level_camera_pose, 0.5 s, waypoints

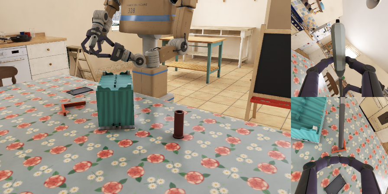R -311 214 1315, -25 83 -50, -92 -37 -16, 0, tips 0 -7 129, 0 6 130. L -251 140 1170, -91 -38 -14, 27 -82 50, 23, tips 0 20 145, 0 -19 146. Base. Camera 494, 0 33 94, 100 1 0
R422553579475583450408463484000t500500500i500500500 L437535542409462486527418550023t500500500i500500500 B500500500

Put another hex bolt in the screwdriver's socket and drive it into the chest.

R422546579475583450408463484000t500504498i500492495 L437527542409461487527418551008t500475489i500539477
